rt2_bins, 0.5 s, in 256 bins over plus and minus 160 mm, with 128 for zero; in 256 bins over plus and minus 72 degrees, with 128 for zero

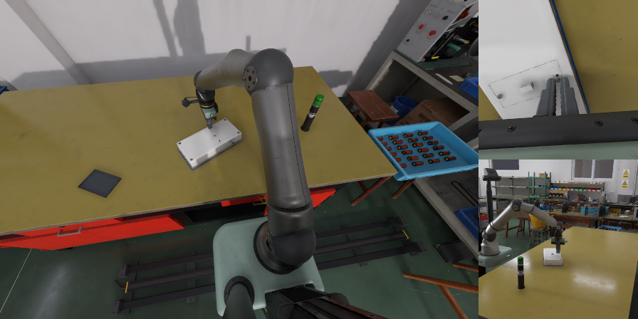R 598 190 80, 0 6 -100, 97 23 1, 6. Base. Camera 2 139 644, 55 -9 -83, -16 -99 0

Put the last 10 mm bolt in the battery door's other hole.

0 128 129 125 128 128 128 255 128 128 128
